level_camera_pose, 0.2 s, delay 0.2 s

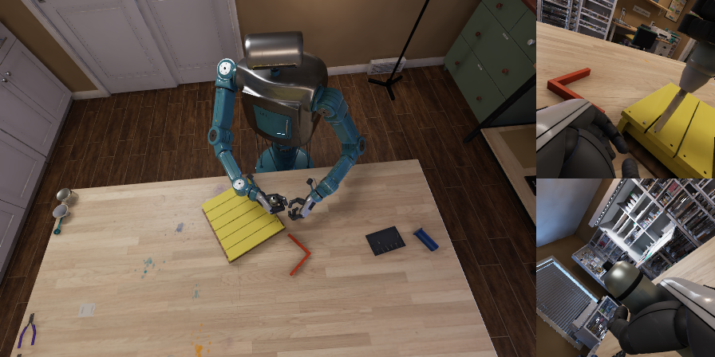R 31 949 374, 99 0 13, 13 0 -99, 0, tips 35 63 103, 20 37 69, 6 36 68. L 28 1109 396, -85 50 16, 8 -17 98, 3, tips 18 -34 106, 18 -60 107, 7 -44 74. Base. Camera 1157, -5 89 45, 100 6 0
R508737343599500513513500401000t500500500i500500500m500500500 L507777349415550516508483598003t500500500i500500500m500500500 B500500500

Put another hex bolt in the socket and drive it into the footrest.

R507739343599499513513501401000t499501499i502508487m501510488 Lt500499500
